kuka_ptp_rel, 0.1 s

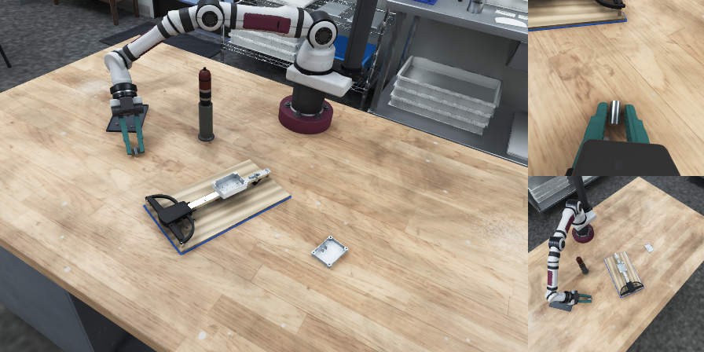R joints 53 78 47 19 89 -150, 438 -303 776, 44 55 -71, 78 -63 0, 21. Camera 1030 378 1448, -68 -33 -66, -50 86 8

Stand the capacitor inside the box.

GRIP(19.4)
